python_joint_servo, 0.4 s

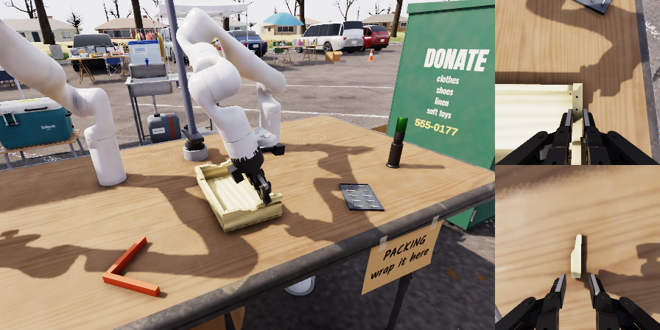R joints -23 55 65 107 -59 60 -81, 272 -720 49, -1 1 -100, 23 97 1, 34. L joints 63 62 55 70 -29 76 -104, 532 55 85, 0 34 -94, 100 -1 0, 13. Camera 1073 -218 460, -83 35 -43, 41 91 -4
right.servo_j([-0.406, 0.965, 1.128, 1.863, -1.021, 1.051, -1.407])
right.gripper.move(0.034)
left.servo_j([1.100, 1.086, 0.965, 1.213, -0.513, 1.325, -1.819])
left.gripper.move(0.013)

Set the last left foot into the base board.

right.servo_j([-0.419, 0.988, 1.102, 1.885, -1.064, 1.007, -1.379])
left.servo_j([1.101, 1.094, 0.960, 1.222, -0.517, 1.310, -1.819])
left.gripper.move(0.000)
